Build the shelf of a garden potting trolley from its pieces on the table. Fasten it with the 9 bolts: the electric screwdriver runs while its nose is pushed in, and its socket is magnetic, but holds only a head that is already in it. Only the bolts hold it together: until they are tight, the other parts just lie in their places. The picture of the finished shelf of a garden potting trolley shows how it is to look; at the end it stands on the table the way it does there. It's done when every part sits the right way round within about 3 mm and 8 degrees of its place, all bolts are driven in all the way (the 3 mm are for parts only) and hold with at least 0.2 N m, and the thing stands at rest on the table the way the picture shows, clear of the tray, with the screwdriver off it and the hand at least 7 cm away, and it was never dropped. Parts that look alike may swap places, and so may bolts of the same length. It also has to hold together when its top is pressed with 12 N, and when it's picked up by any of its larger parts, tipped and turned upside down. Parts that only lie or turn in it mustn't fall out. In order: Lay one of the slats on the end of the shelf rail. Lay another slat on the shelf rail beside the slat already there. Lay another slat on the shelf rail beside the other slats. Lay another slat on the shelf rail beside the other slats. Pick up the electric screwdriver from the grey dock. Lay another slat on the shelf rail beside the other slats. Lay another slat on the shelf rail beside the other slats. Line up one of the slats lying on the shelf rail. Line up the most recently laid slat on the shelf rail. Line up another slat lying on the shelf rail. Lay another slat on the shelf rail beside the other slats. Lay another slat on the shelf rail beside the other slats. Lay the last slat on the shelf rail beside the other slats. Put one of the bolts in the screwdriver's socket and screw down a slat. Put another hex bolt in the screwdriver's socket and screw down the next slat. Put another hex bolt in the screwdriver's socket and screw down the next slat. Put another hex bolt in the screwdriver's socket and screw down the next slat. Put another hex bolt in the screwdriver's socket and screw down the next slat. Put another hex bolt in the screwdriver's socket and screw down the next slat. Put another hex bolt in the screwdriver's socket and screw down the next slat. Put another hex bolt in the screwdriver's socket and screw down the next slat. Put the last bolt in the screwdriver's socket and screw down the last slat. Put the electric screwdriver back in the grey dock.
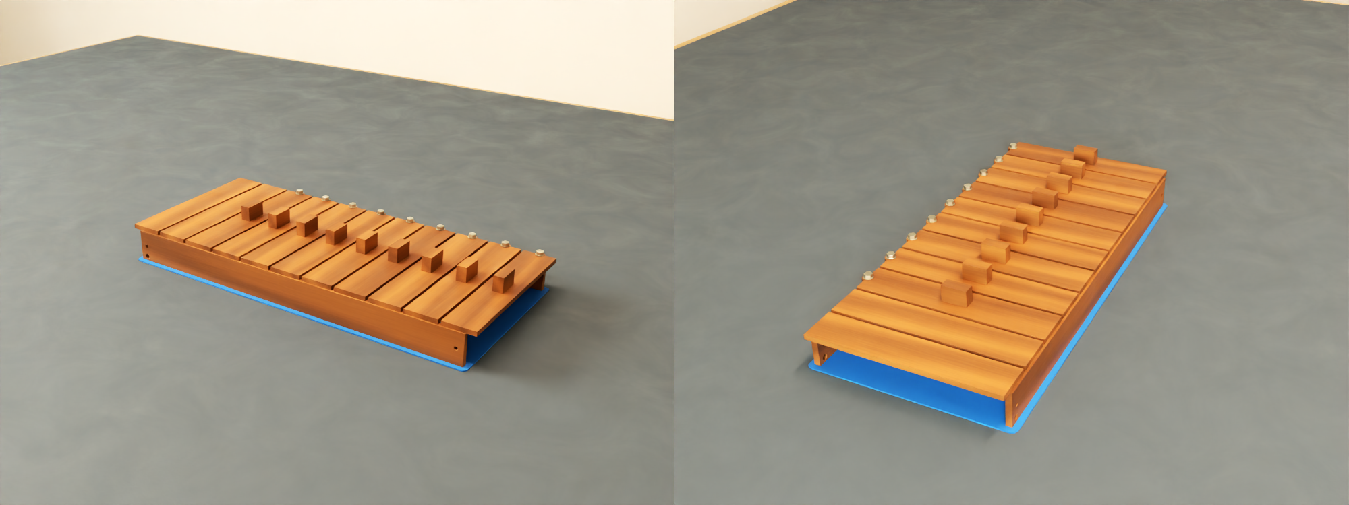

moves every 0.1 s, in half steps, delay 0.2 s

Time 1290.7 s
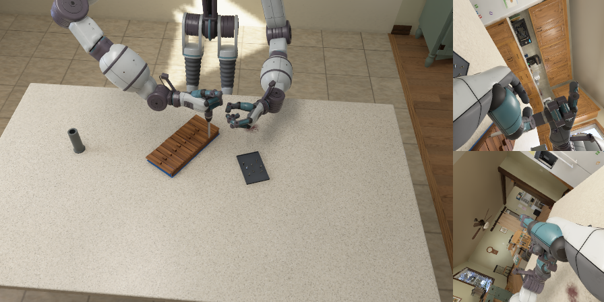C550 R495776556587494549550505413000t585617598i532553590m507551585e358710590 L497795543402480494495492600001t524457633i527426636m509446592e563802686

hold
hold
hold
hold
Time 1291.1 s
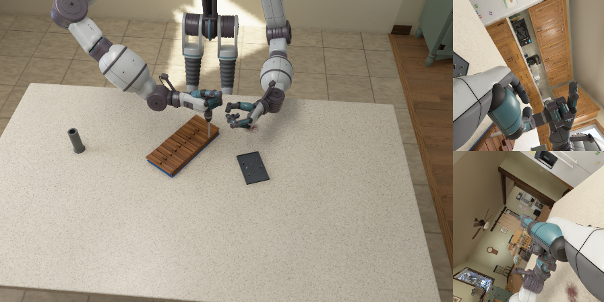C550 R495776556587494550550505413000t585617598i532553590m507551585e358711591 L497794543402480494495492600001t524457633i527426636m509446592e563802686

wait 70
R500500500
R500502502
R500504502
R500504500
R500502500
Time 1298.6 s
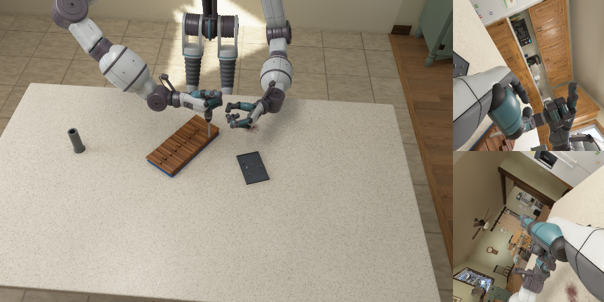C550 R495777556587494549550505413000t585617598i532553590m507551585e358711591 L497795543402480494495492600001t524457633i527426636m509446592e563802686

R500502502
R500502502
R500502500
Ri500500496
